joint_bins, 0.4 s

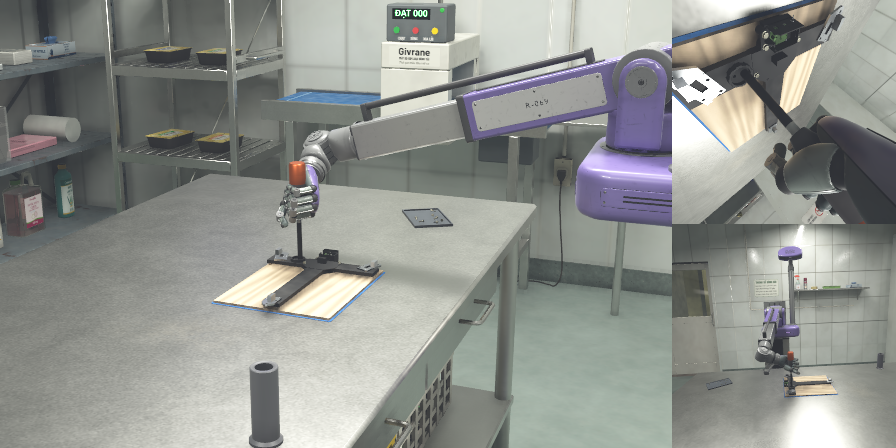R joints 6 74 233 65 -93 146, 750 142 133, 51 84 -17, -81 41 -42, 0, tips 36 65 102, 19 32 73, 6 29 74, -8 25 70, -21 27 69. Torso joints 684. Base. Camera -70 1789 652, 37 -89 -28, -92 -38 -1

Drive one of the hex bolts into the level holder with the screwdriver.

128 128 128 128 128 128 0 128 128 128 128 128 128 128 128 128 128 128 128 128 128 128 128 128 128 128
